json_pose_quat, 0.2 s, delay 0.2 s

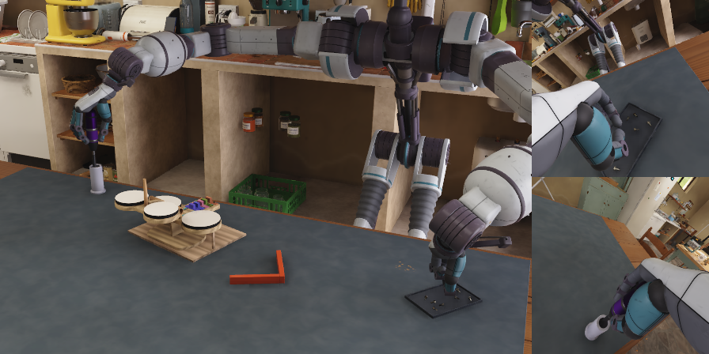R 582 -831 946, 3 -1 -100, 72 -70 3, 25, tips 22 36 153, 33 80 154, 8 82 154. L 731 305 789, -4 2 -100, 91 41 -3, 0, tips 24 -45 133, 27 -72 135, 9 -54 93. Base. Camera 2017 472 1547, -84 -41 -37, -44 90 0
{"right": {"position": [0.582, -0.831, 0.946], "rotation": [0.009, 0.921, 0.389, 0.012], "gripper": 0.025, "thumb": [0.022, 0.036, 0.153], "index": [0.033, 0.080, 0.154], "middle": [0.008, 0.082, 0.154]}, "left": {"position": [0.731, 0.305, 0.789], "rotation": [0.022, -0.543, -0.839, 0.001], "gripper": 0.000, "thumb": [0.024, -0.045, 0.133], "index": [0.027, -0.072, 0.135], "middle": [0.009, -0.054, 0.093]}, "base": [0.000, 0.000, 0.000]}

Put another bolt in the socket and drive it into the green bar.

{"right": {"position": [0.586, -0.801, 0.996], "rotation": [0.008, 0.908, 0.419, 0.012], "gripper": 0.010, "thumb": [0.024, 0.063, 0.143], "index": [0.031, 0.067, 0.150], "middle": [0.008, 0.067, 0.149]}, "left": {"middle": [0.009, -0.055, 0.092]}}
